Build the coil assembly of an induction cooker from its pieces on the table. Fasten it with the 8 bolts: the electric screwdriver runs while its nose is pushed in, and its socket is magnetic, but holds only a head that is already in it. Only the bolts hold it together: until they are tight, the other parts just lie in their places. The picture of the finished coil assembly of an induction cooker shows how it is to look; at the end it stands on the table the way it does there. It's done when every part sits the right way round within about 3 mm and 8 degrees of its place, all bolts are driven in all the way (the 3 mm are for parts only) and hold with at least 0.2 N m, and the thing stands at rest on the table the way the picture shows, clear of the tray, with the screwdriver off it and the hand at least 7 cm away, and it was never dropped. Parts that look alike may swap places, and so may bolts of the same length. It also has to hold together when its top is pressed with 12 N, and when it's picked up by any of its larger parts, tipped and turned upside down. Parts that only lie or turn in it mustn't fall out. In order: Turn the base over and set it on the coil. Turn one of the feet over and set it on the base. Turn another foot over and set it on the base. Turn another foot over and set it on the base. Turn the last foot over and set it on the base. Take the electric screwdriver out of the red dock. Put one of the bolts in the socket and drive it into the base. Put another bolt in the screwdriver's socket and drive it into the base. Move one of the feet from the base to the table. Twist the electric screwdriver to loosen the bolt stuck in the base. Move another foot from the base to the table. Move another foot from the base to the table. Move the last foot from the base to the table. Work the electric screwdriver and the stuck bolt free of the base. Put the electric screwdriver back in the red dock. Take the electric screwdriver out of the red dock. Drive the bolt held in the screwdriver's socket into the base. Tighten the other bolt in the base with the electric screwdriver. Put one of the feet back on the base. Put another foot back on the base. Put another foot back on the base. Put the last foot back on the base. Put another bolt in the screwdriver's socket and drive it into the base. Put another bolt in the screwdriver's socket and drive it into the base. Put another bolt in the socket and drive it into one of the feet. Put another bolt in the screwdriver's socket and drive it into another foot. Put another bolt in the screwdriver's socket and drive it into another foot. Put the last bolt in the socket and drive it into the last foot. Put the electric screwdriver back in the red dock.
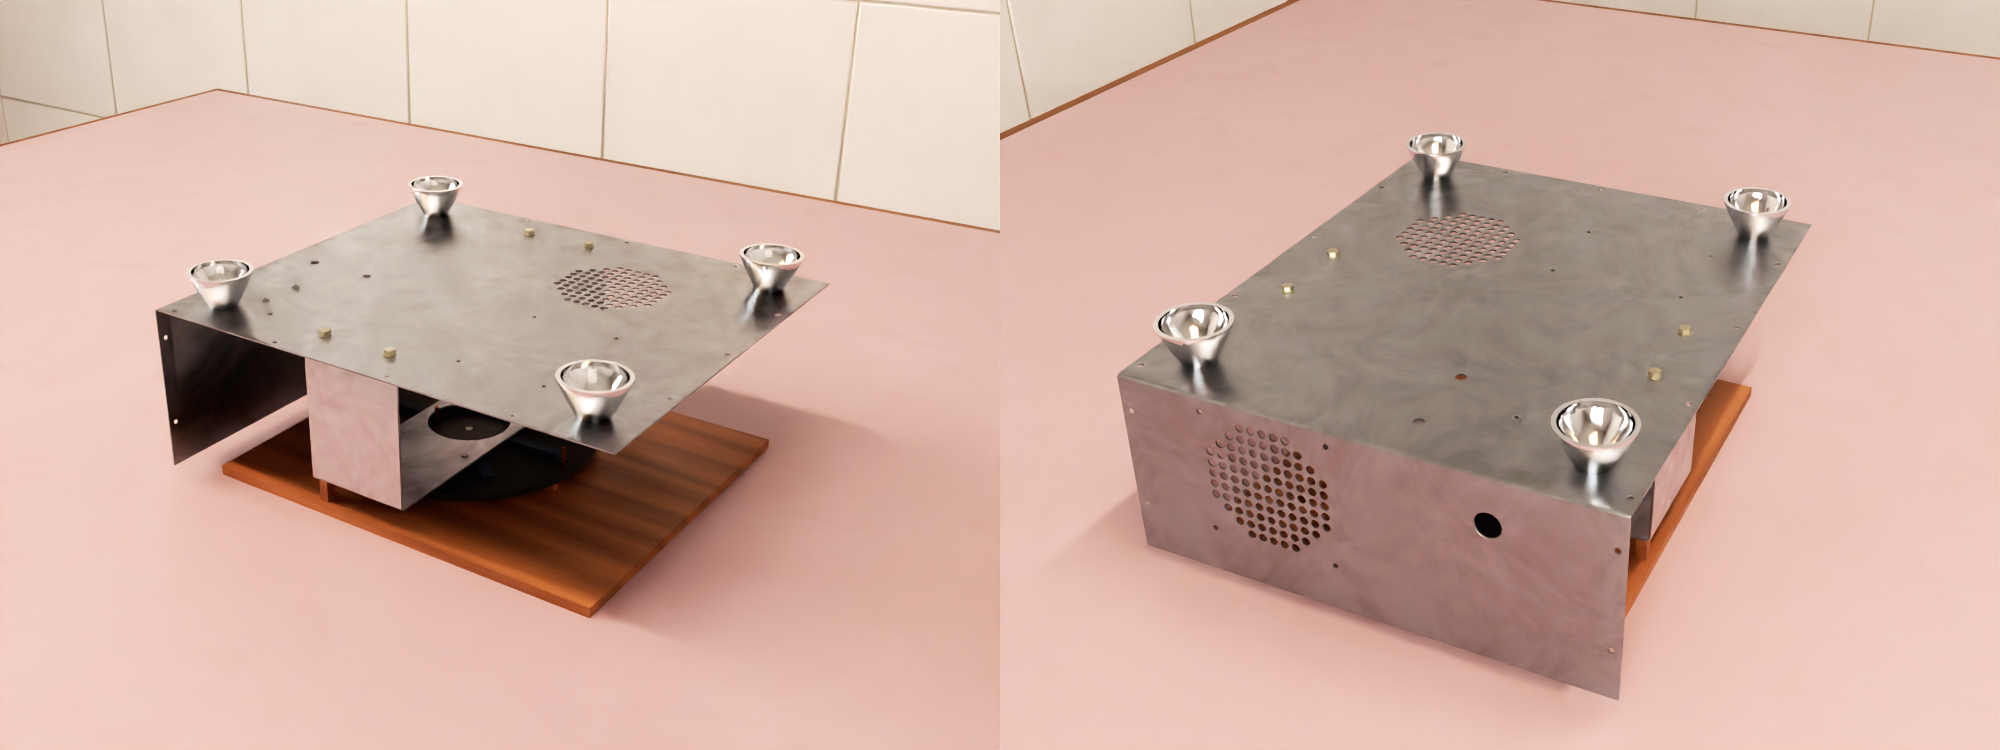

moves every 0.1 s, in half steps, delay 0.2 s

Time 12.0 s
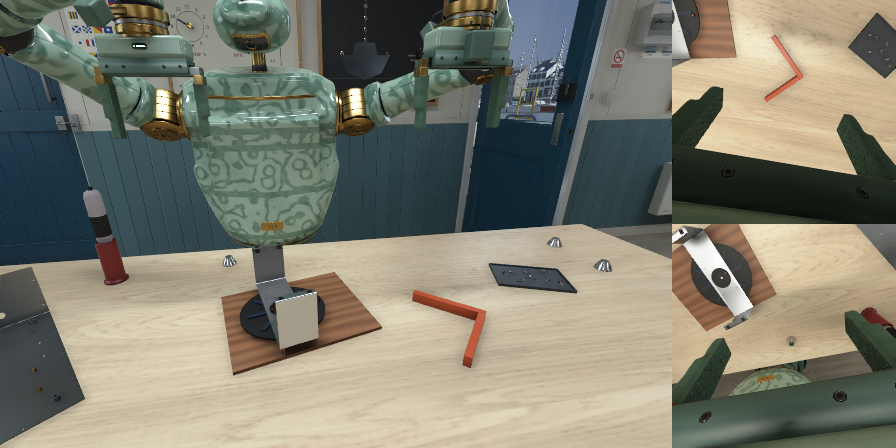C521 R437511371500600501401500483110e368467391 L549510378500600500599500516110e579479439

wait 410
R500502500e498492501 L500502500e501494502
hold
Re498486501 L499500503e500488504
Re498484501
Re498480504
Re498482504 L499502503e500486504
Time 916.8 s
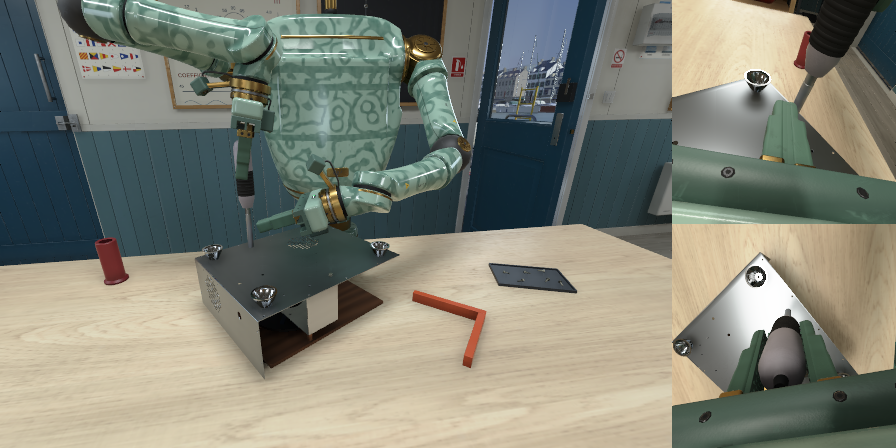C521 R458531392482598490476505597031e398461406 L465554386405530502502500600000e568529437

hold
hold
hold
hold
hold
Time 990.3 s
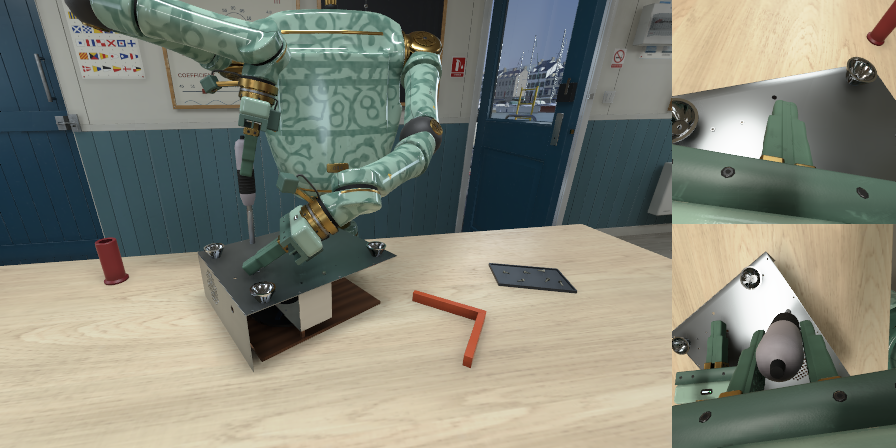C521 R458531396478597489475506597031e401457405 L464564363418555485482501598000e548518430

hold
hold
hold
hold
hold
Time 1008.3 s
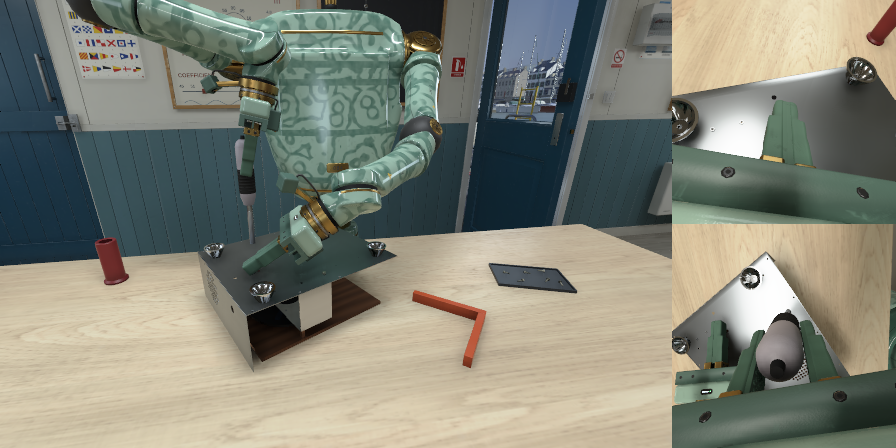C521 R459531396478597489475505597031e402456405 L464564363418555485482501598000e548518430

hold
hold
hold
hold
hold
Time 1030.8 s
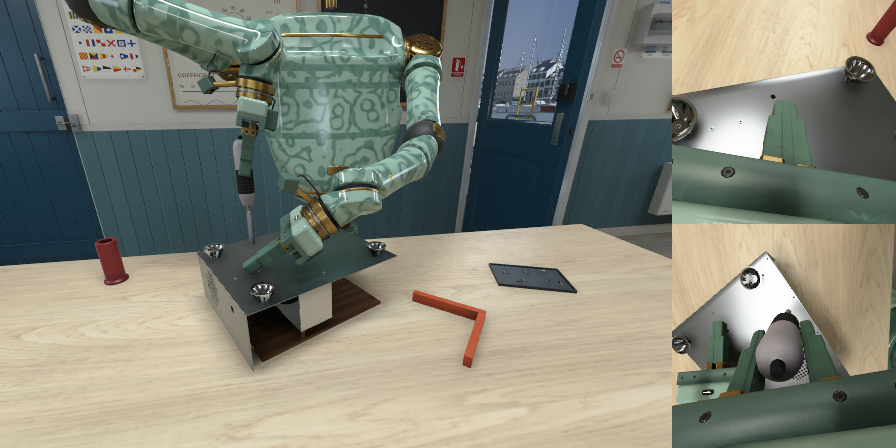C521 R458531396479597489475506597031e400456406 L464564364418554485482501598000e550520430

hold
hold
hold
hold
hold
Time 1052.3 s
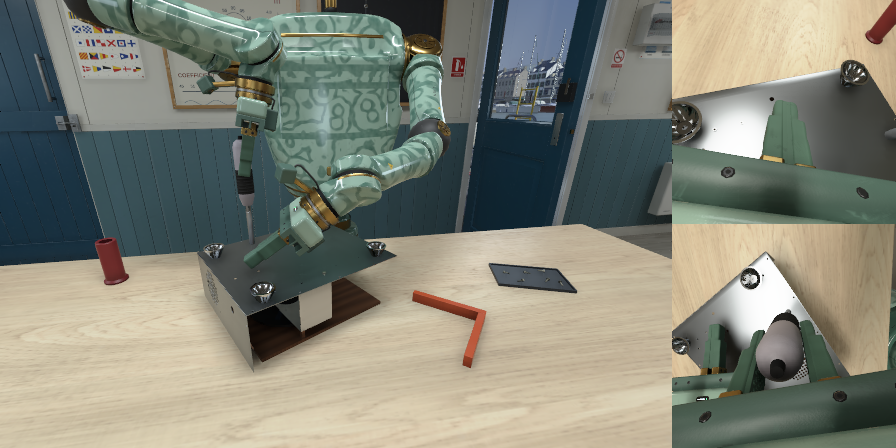C521 R458531396479597489475505597031e400456406 L465561364419557485482500598000e552519429

hold
hold
hold
hold
hold
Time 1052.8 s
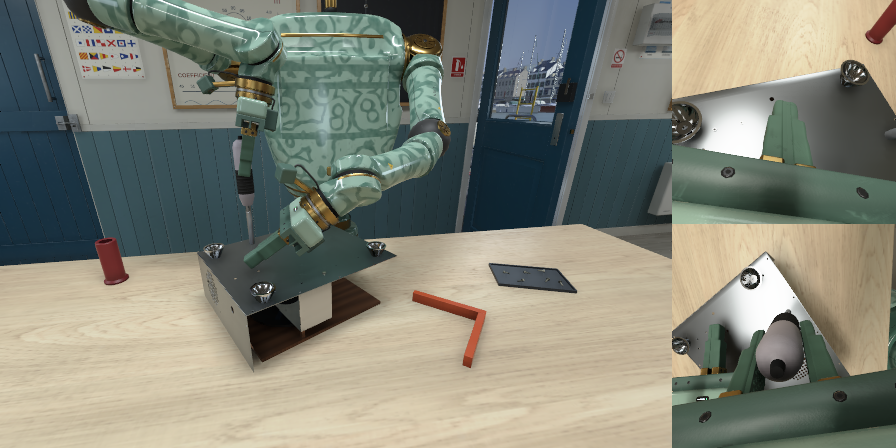C521 R458531396479597489475505597031e400456406 L465561364419557485482500598000e552519429

hold
hold
hold
hold
L504500502
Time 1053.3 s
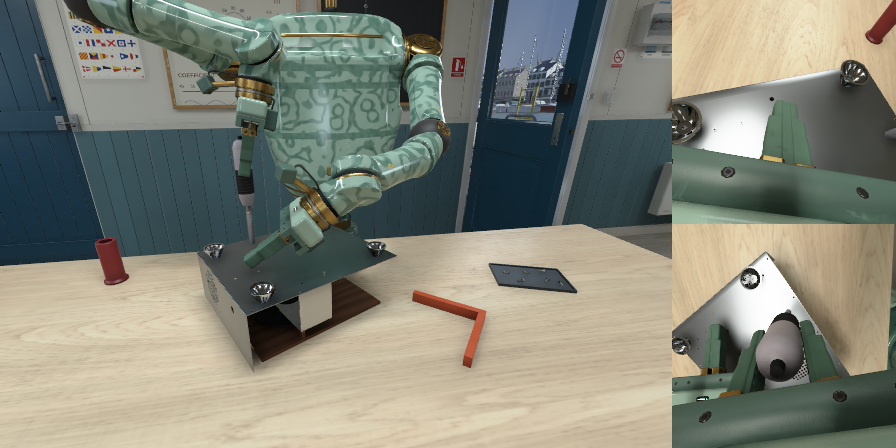C521 R458531396479597489475505597031e400456406 L465561364419557485482500598000e552519429

L509500504500504496500
L518500510498508489500
L531498517495514484500
L541498522495520480500
L546498526496526477500
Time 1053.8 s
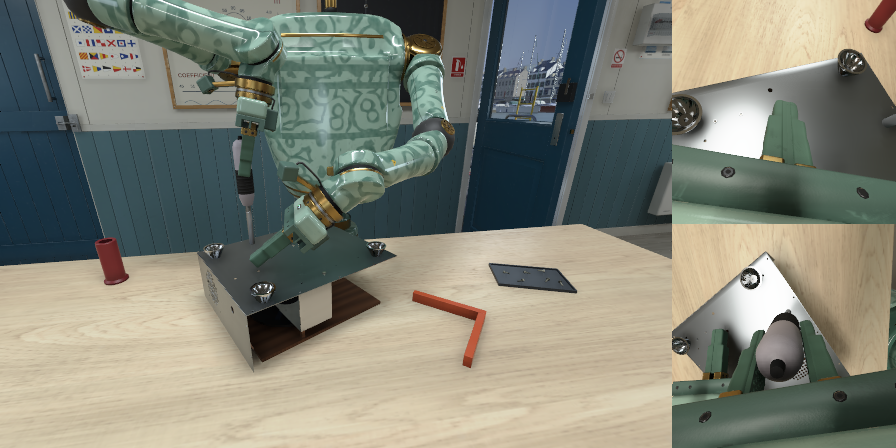C521 R458531396480597489475505597031e400456406 L470561367424564490490504599000e556519428

L551496530497528476500
L554496533497528476500
L554494533497530476500
L554492533500532477500
L553490531500532477500
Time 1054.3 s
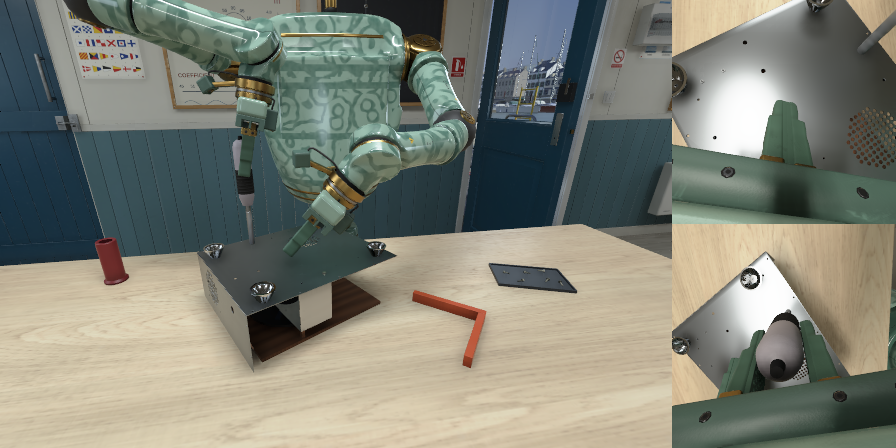C521 R458531396479597489475505597031e400456406 L485560375440580505518507598000e566514426

L553492531501532478500
L548498530502530480500
L539508523501526483500
L526516517501518490500
L515522510501510495500
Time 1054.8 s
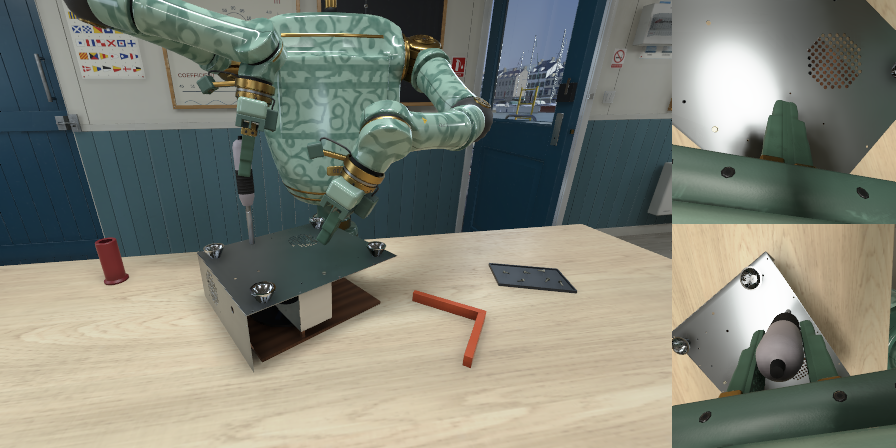C521 R458531396479597489475505597031e400456406 L497559382457589518542502591000e571509423

L505524504
hold
hold
hold
hold
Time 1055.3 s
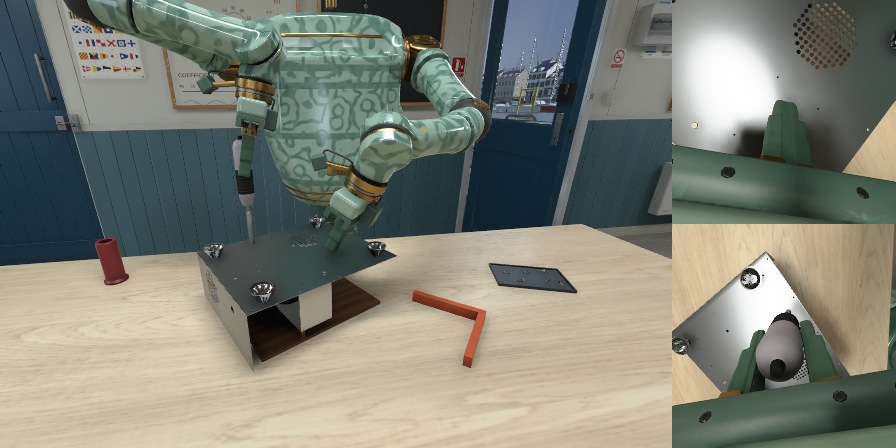C521 R458531396479597489475505597031e400456406 L498563383460589520546500589000e571510424

L500500500
hold
hold
hold
hold
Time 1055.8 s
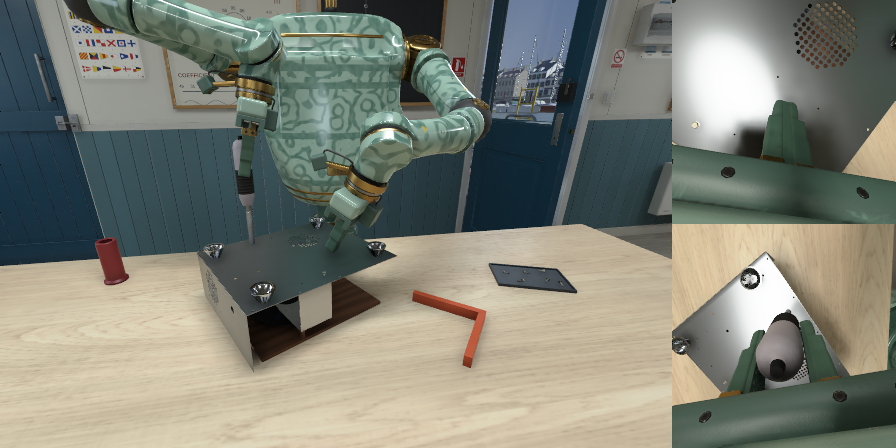C521 R458531396479597489475505597031e400456406 L498563383460589520546500589000e571510424

hold
L500506500
L500514500
L498518501
L500520500
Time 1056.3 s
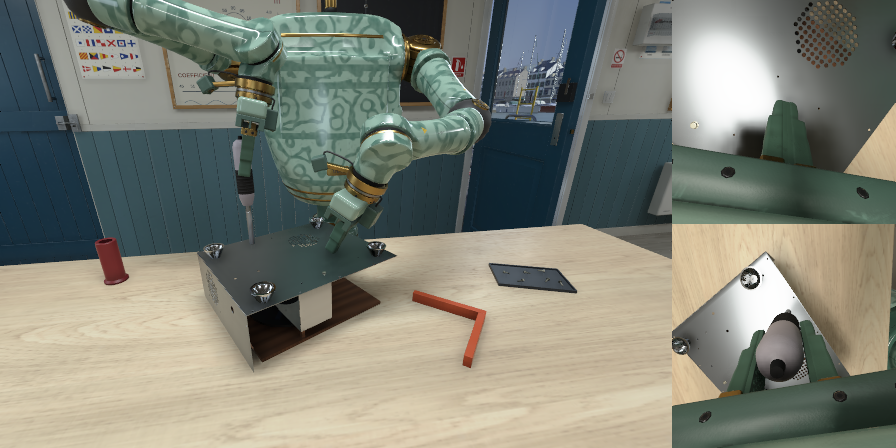C521 R458531396479597489475505597031e400456406 L498565383460589520546500589000e570510424

L500526500
L500530500
L500532500
hold
hold
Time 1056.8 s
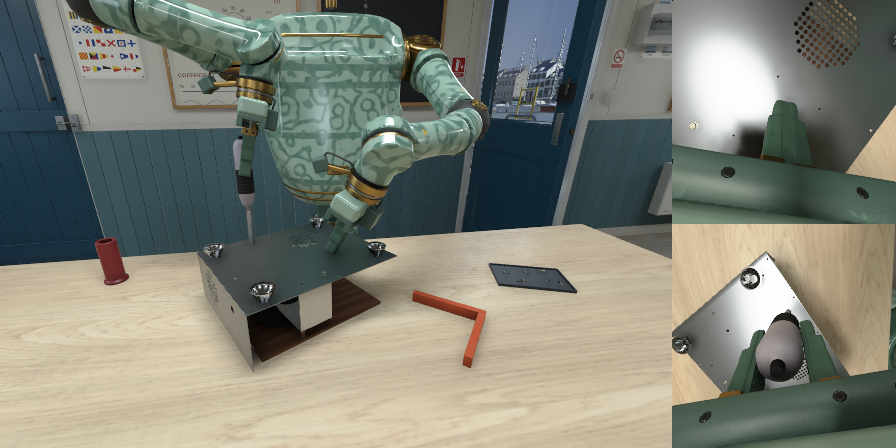C521 R458531396479597489475506597031e400456406 L498565383459589520546501589000e570510424

hold
hold
hold
L500530500
hold
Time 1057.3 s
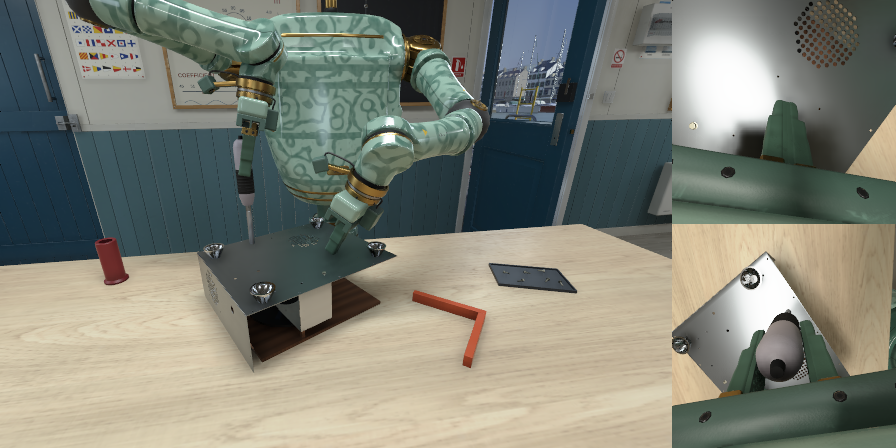C521 R458531396479597489475506597031e400456406 L498565383459589520546500589000e570510424

hold
hold
hold
hold
L498532501
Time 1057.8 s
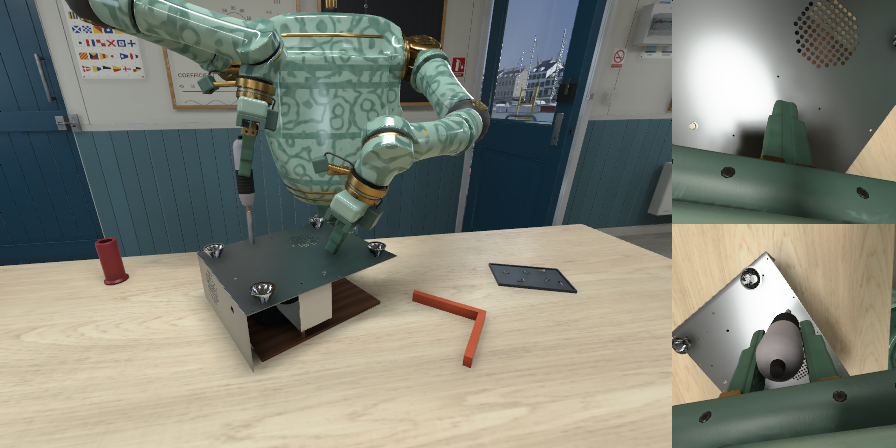C521 R458531396479597489475506597031e400456406 L498565383459589521546500589000e570510424

hold
hold
hold
hold
hold
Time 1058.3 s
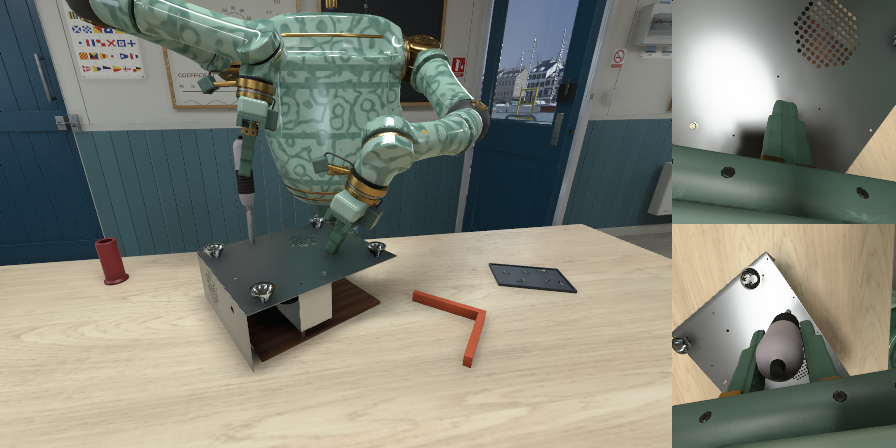C521 R458531396479597489475506597031e400456406 L498565383459589520546501589000e570510424

Le499504503
hold
hold
hold
R498502497500502500500
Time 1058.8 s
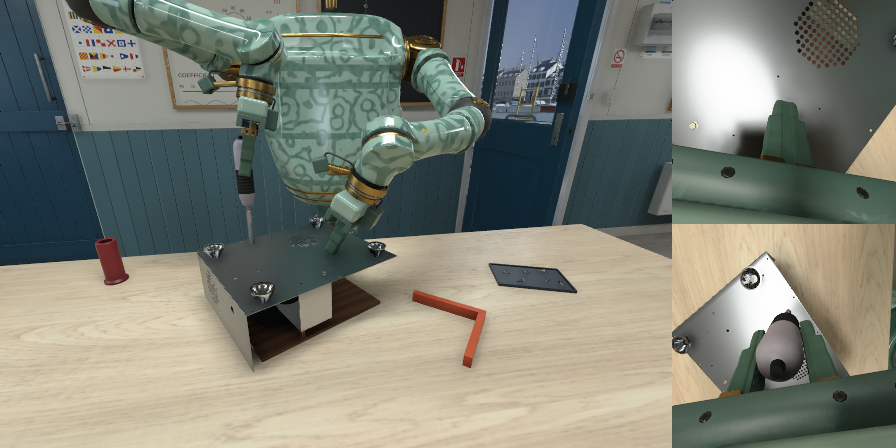C521 R458531396479597489475506597031e400456406 L498565383459589520546501589000e570509423

R498502497500514500500
R498502497500528500500
R498502497499534498500
R498502497499536498500
R498502497501536497500
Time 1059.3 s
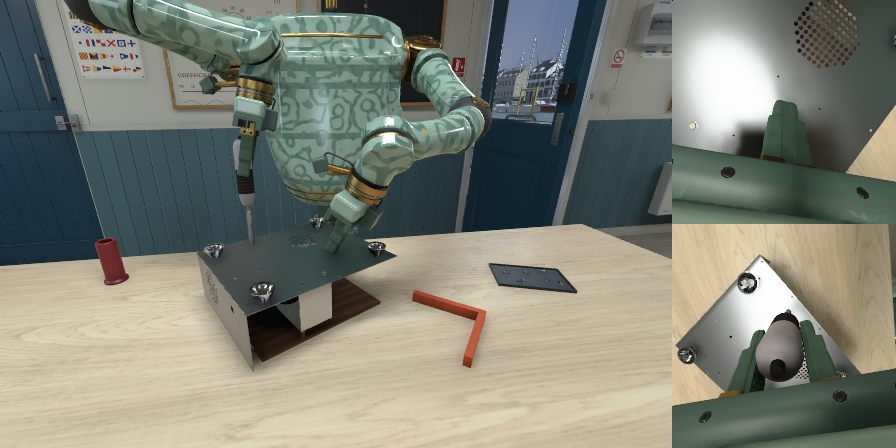C521 R458531396479597493496506600031e400457406 L498565383459589520546501589000e570509423

R498502497499536498500
R498502497500536500500
R500502496500534500500
R498502497499534498500
R498502497499534498500
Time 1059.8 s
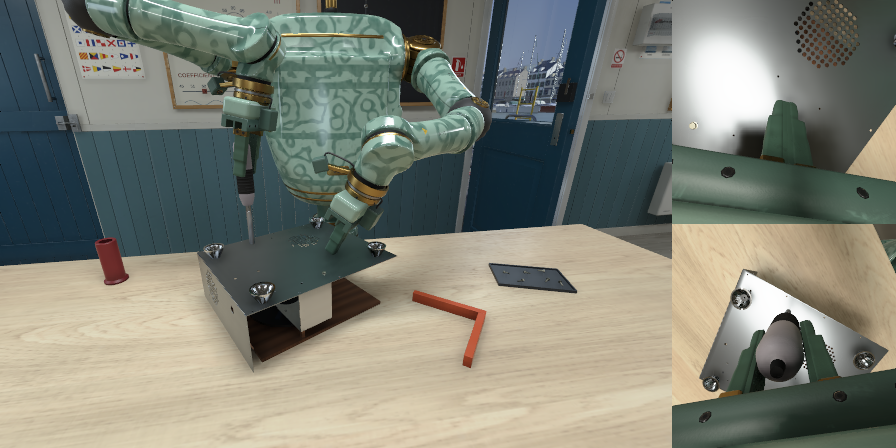C521 R458531396479598500526505596031e400460406 L498565383459589520546500589000e570509423

R498502497499534498500
R498502497499536498500
R498502497502536499500
R498502497502534499500
R498502497500534500500
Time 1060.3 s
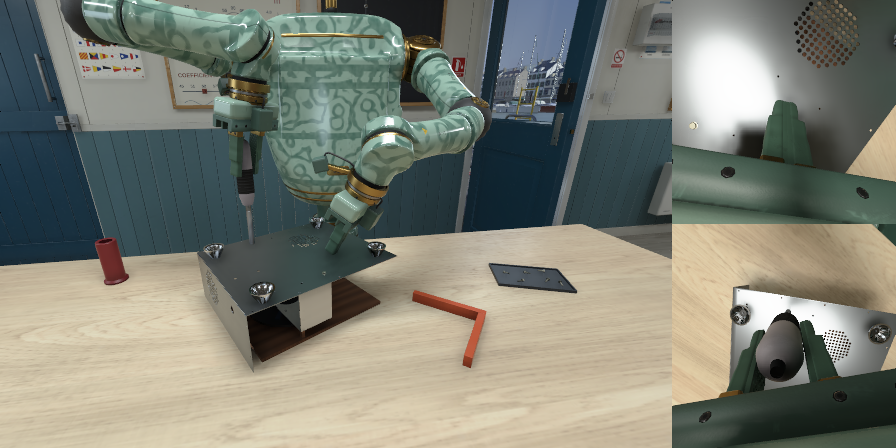C521 R458531396483598508557504582031e398463406 L498565383459589520546500589000e570509423

R498502497500534500500
R498502497499536498500
R498502497500536500500
R498502497500534500500
R498502497500534500500
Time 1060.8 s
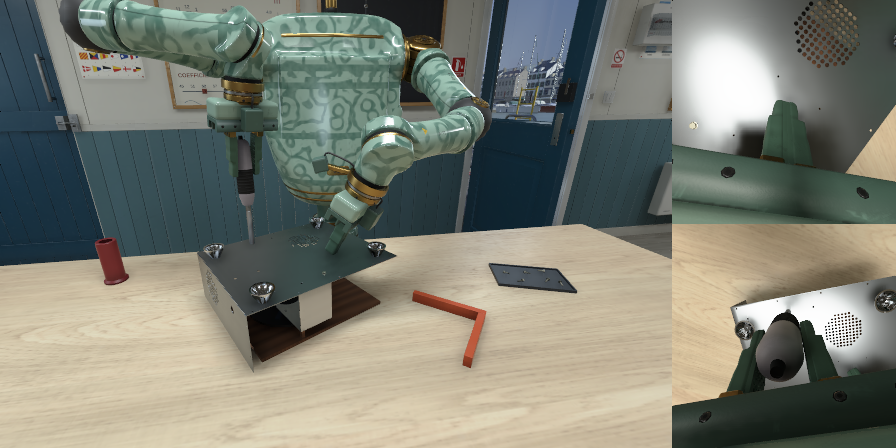C521 R458531396488598513583502555031e395467407 L498565383459589520546501589000e570509423

R498502497502534499500
R498502497502534499500
R498502497500522500500
hold
hold
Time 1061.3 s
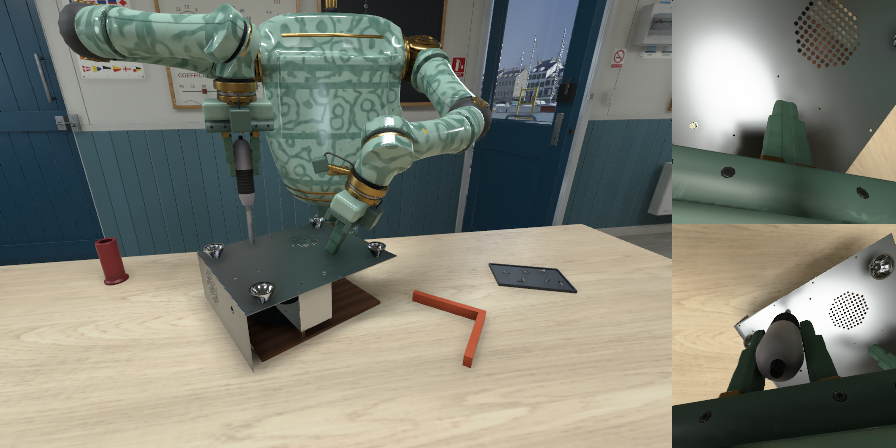C521 R458531396494599516595501532031e393469409 L498565383459589520546501589000e570509423

hold
Re502508499
hold
hold
hold
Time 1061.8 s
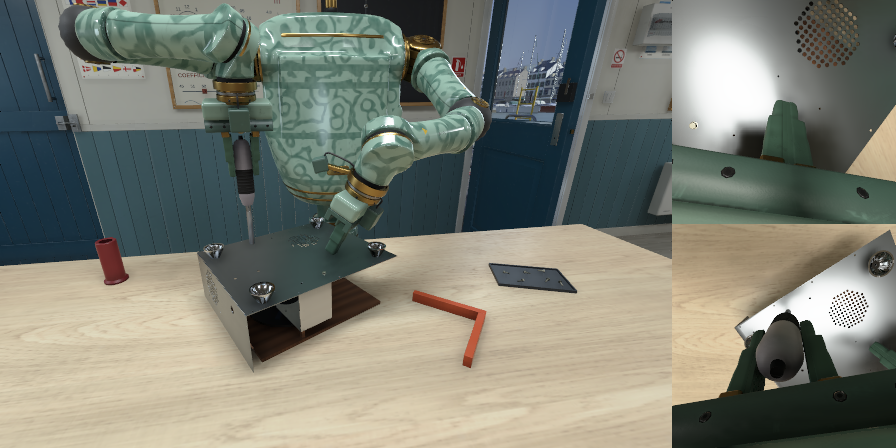C521 R458531396494598516595501532031e392471409 L498565383459589520546501589000e570509423

hold
hold
R500500496
hold
hold
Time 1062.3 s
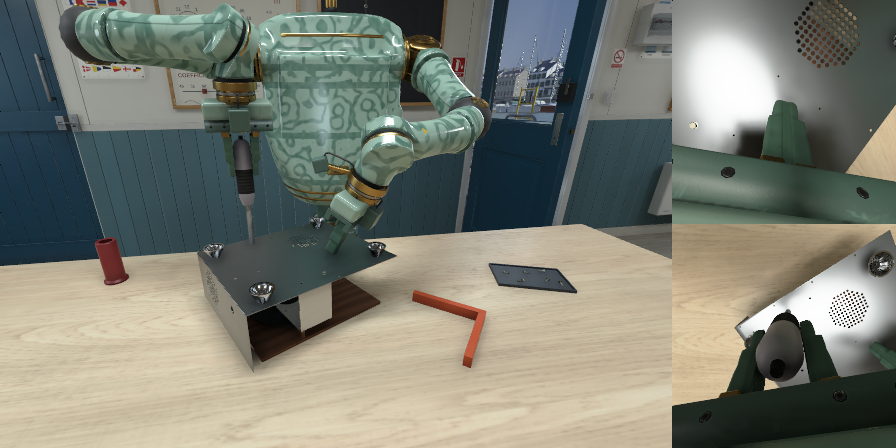C521 R458531396494598516595501532031e393471409 L498565383459589520546501589000e570509423

R500500496502500499500
hold
hold
hold
hold
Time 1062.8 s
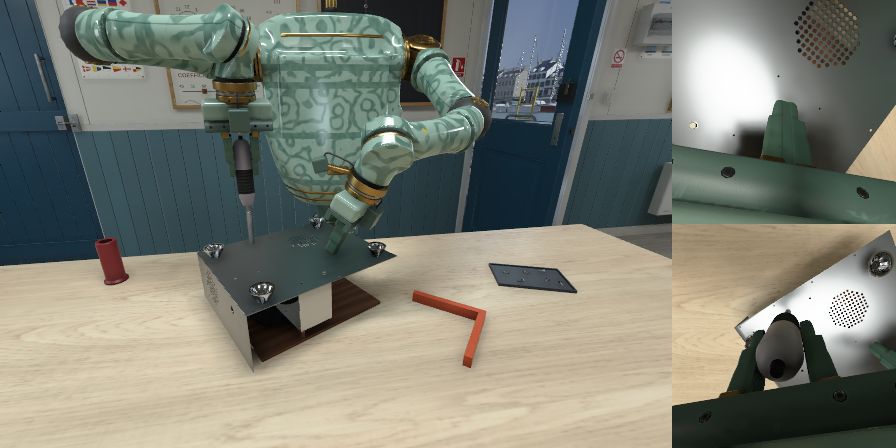C521 R458531396494598517595500532031e393470409 L498565383459589520546500589000e570509423

R498500497500500500500 L499502498500500500500
hold
R499500498 L498502497
hold
hold
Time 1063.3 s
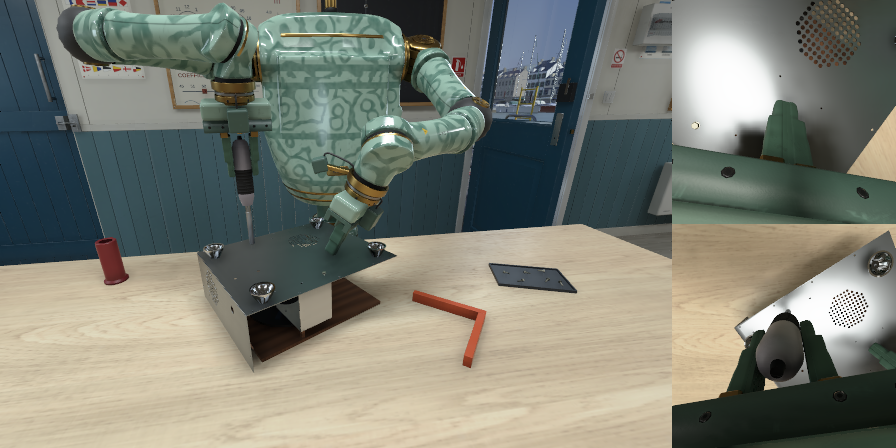C521 R458530396494598517595500532031e392471409 L498565382459589521546500589000e570509423

hold
hold
hold
hold
hold
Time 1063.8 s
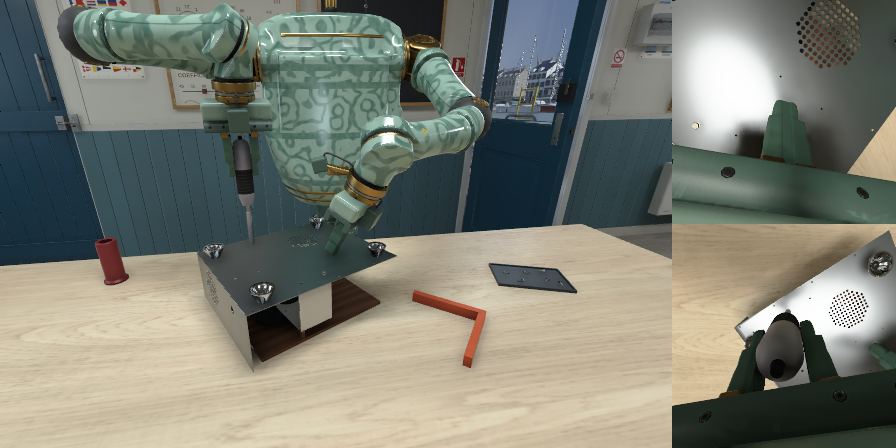C521 R458530396494598517595500532031e392470409 L498565382459589521546500589000e570509423

hold
hold
hold
hold
hold
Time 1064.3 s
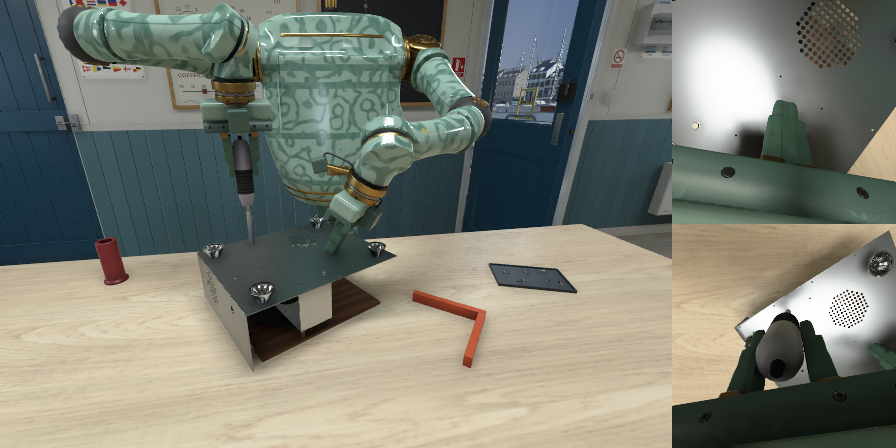C521 R458530396494598517595500532031e393470409 L498565382459589521546500589000e570509423

hold
hold
hold
hold
hold
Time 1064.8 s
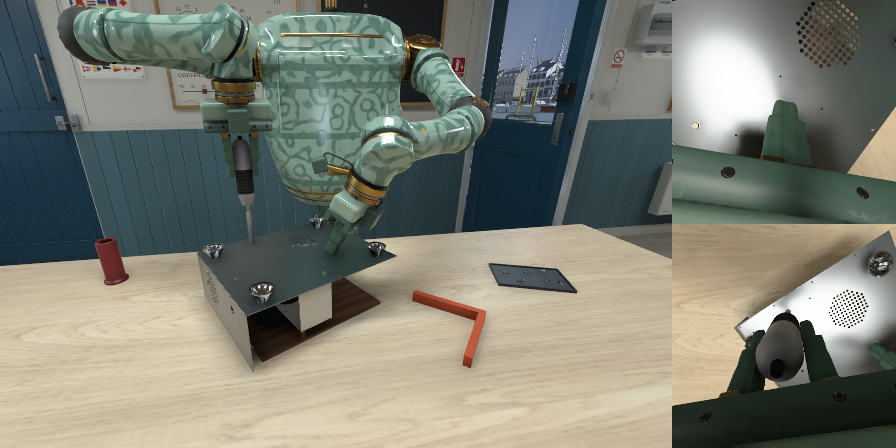C521 R458530396494598517595500532031e393470409 L498565382459589521546500589000e570509423

hold
hold
hold
hold
hold
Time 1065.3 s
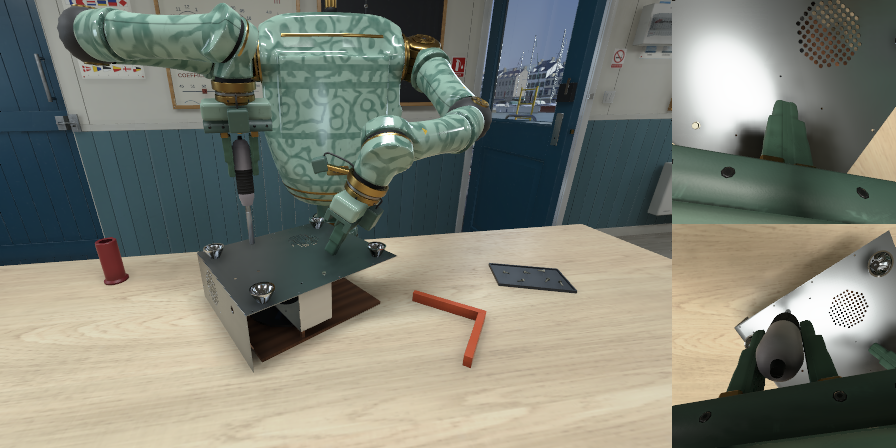C521 R458530396494598517595500532031e393470409 L498565382459589521546500589000e570509423

hold
hold
hold
hold
hold
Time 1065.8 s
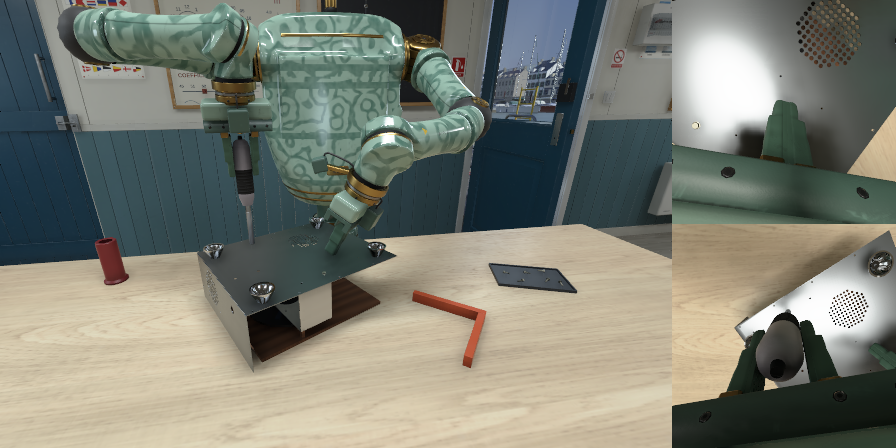C521 R458530396494598517595500532031e393470409 L498565382459589521546500589000e570509423

hold
hold
hold
hold
hold
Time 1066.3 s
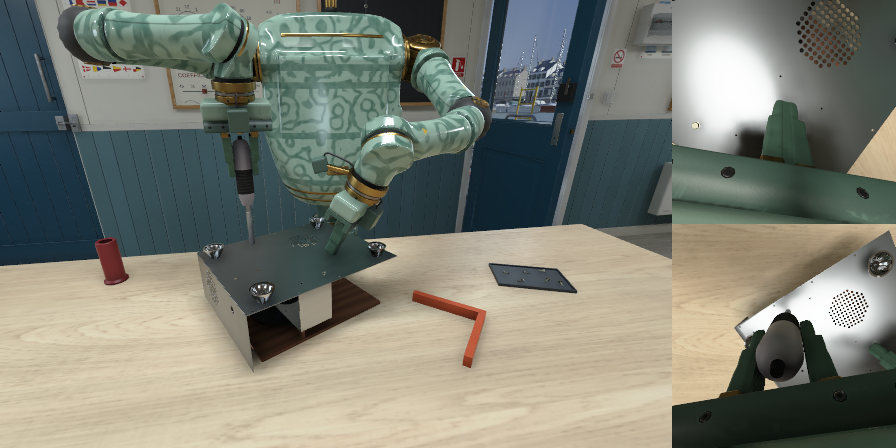C521 R458530396494598517595500532031e393470409 L498565382459589521546500589000e570509423

hold
hold
hold
hold
hold
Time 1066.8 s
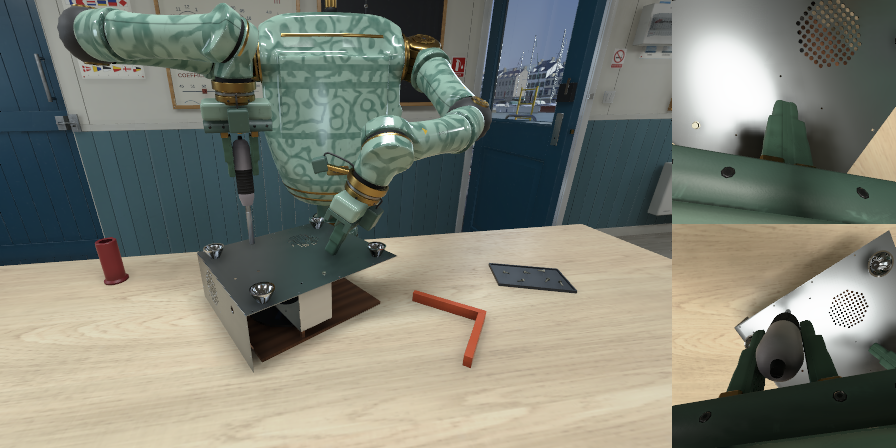C521 R458530396494598517595500532031e393470409 L498565382459589521546500589000e570509423

hold
hold
hold
hold
hold
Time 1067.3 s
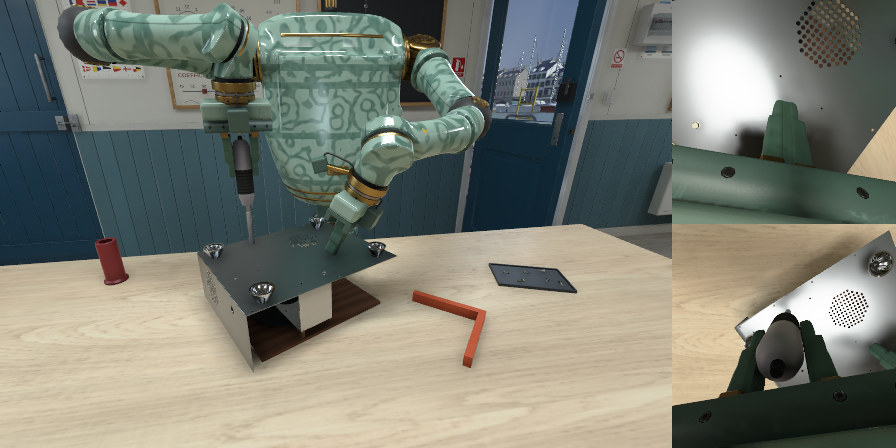C521 R458530396494598517595500532031e393470409 L498565382459589521546500589000e570509423

hold
hold
hold
hold
hold
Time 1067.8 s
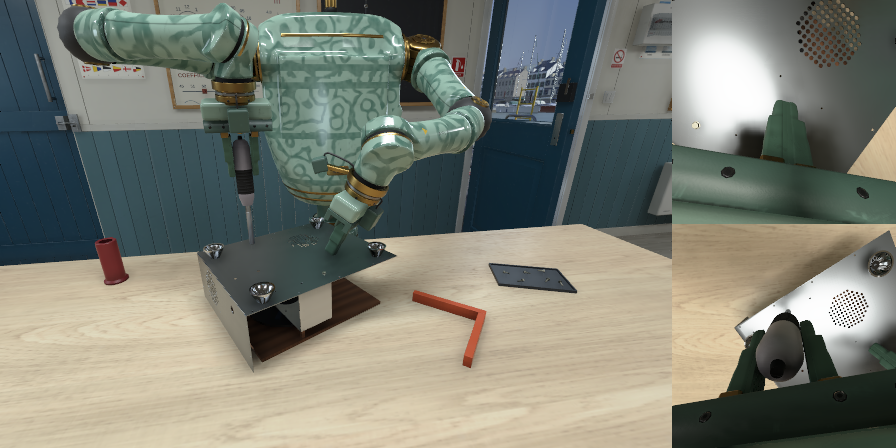C521 R458530396494598517595500532031e392470409 L498565382459589521546500589000e570509423

hold
hold
hold
hold
hold
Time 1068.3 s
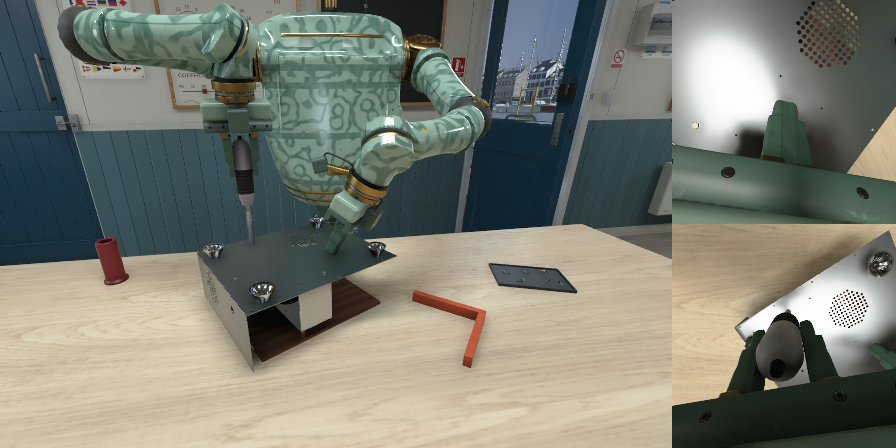C521 R458530396494598517595500532031e393470409 L498565382459589521546500589000e570509423

hold
hold
hold
hold
hold
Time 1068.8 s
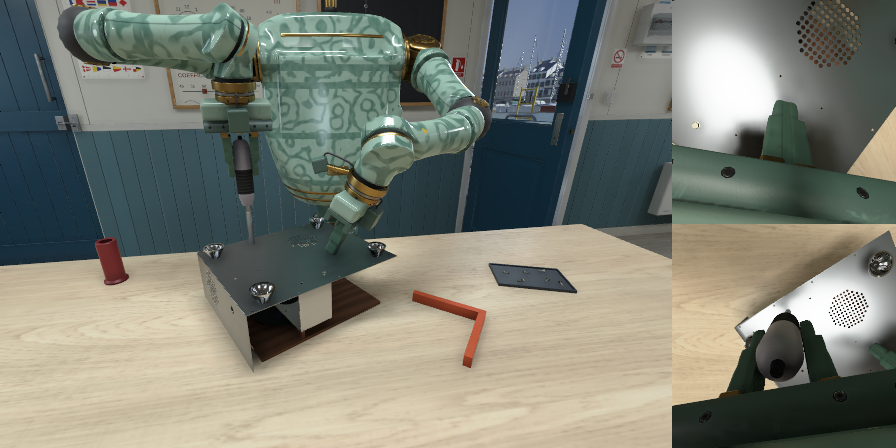C521 R458530396494598517595500532031e393470409 L498565382459589521546500589000e570509423

hold
hold
hold
hold
hold
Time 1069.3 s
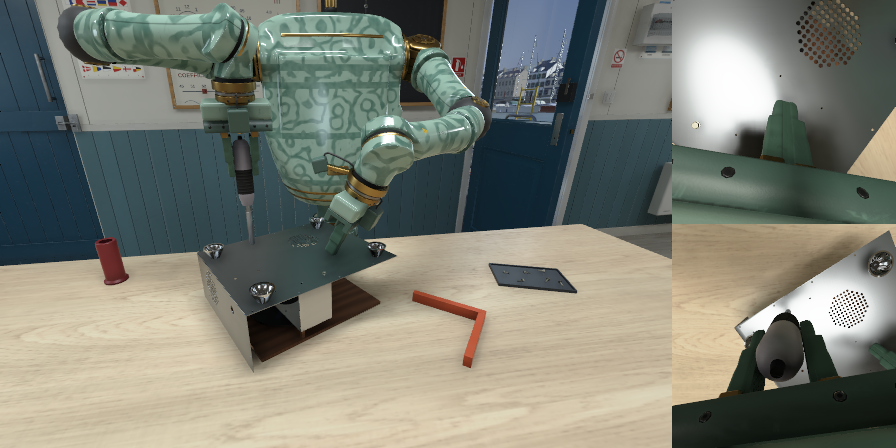C521 R458530396494598517595500532031e393470409 L498565382459589521546500589000e570509423

hold
hold
hold
hold
hold
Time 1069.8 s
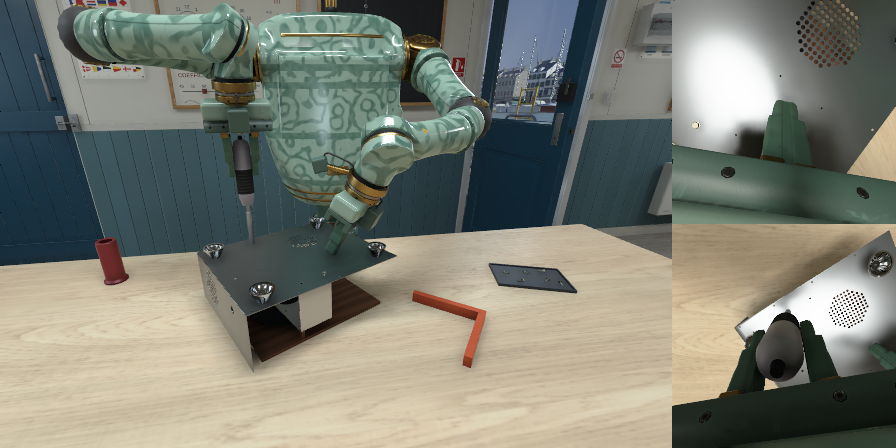C521 R458530396494598517595500532031e393470409 L498565382459589521546500589000e570509423

hold
hold
hold
hold
hold
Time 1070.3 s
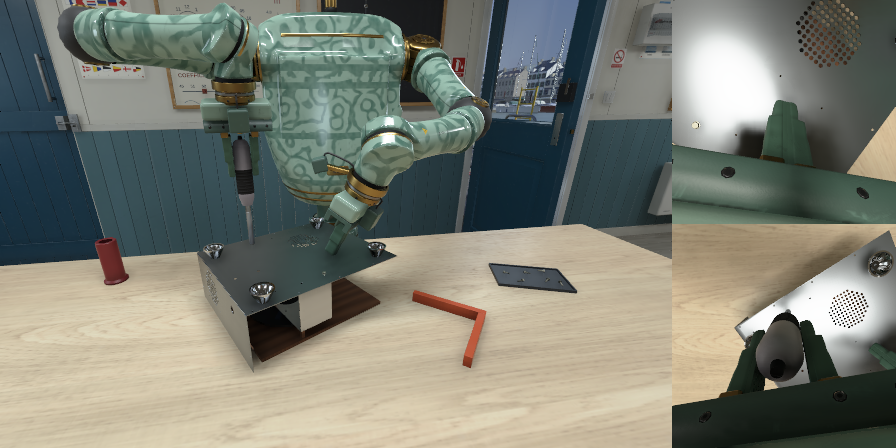C521 R458530396494598517595500532031e393470409 L498565382460589521546500589000e570509423

hold
hold
hold
hold
hold
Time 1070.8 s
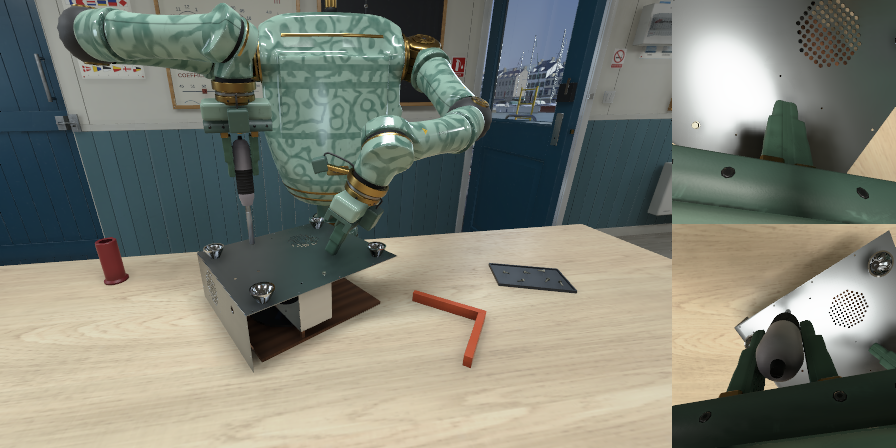C521 R458530396494598517595500532031e392470409 L498565382460589521546500589000e570509423

hold
hold
hold
hold
hold
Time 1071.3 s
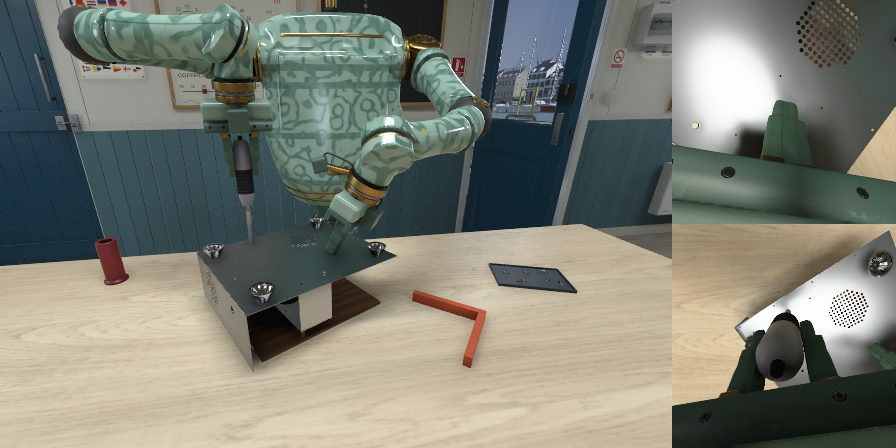C521 R458530396494598517595500532031e393470409 L498565382459589521546500589000e570509423

hold
hold
hold
hold
hold
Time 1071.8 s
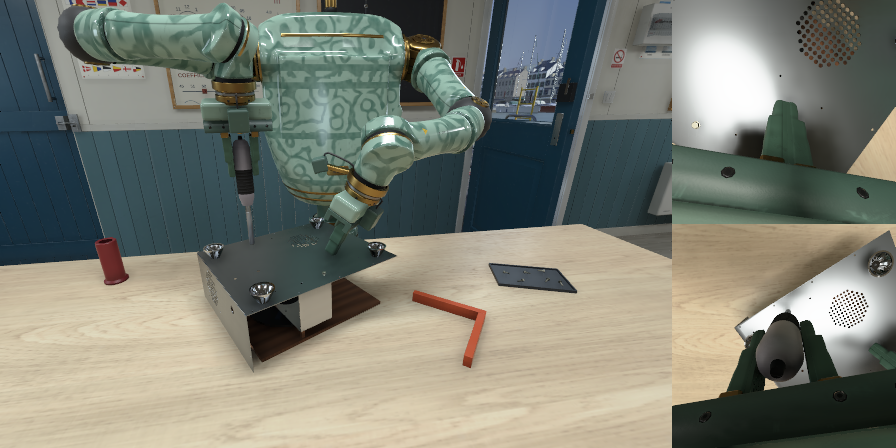C521 R458530396494598517595500532031e393470409 L498565382459589521546500589000e570509423

hold
hold
hold
hold
hold
